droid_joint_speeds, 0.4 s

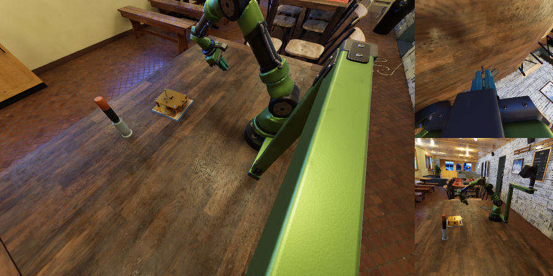R joints -10 37 -34 97 -42 79 -40, 340 -228 119, -42 -50 -76, 23 -87 44, 8. Camera 19 441 534, 30 -46 -83, -84 -55 0

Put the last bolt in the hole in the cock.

[-0.35, 0.10, 0.09, -0.05, -0.31, 0.18, -0.22, 1.00]
